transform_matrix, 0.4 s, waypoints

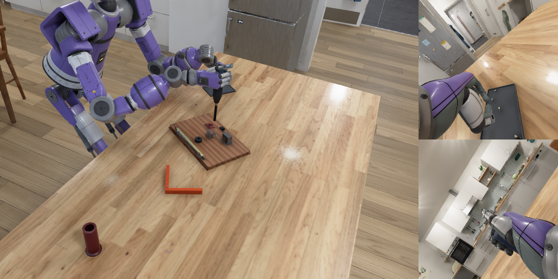R 660 -5 1076, 53 84 8, 84 -54 4, 0, tips 66 95 80, 22 39 78, 5 36 76, -11 34 74. L 481 356 801, 0 6 -100, -21 -98 -6, 1, tips 18 -35 106, 18 -59 108, 6 -43 74, -10 -40 66. Base. Camera 1054 -1205 1717, -28 74 -62, 91 41 8
right matrix: -0.078 0.842 0.535 0.660 -0.045 -0.539 0.841 -0.005 0.996 0.042 0.080 1.076; gripper: 0.000; thumb: 0.066 0.095 0.080; index: 0.022 0.039 0.078; middle: 0.005 0.036 0.076; ring: -0.011 0.034 0.074
left matrix: 0.978 -0.208 0.003 0.481 -0.207 -0.976 0.059 0.356 -0.010 -0.059 -0.998 0.801; gripper: 0.001; thumb: 0.018 -0.035 0.106; index: 0.018 -0.059 0.108; middle: 0.006 -0.043 0.074; ring: -0.010 -0.040 0.066
base: 0.000 0.000 0.000

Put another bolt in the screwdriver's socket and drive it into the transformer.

right matrix: -0.075 0.841 0.535 0.660 -0.039 -0.539 0.842 -0.005 0.996 0.042 0.074 1.077; thumb: 0.064 0.095 0.080; index: 0.022 0.040 0.071; middle: 0.006 0.038 0.069; ring: -0.011 0.035 0.069
left matrix: 0.782 -0.623 0.010 0.485 -0.623 -0.782 0.026 0.358 -0.009 -0.026 -1.000 0.801; thumb: 0.018 -0.035 0.107
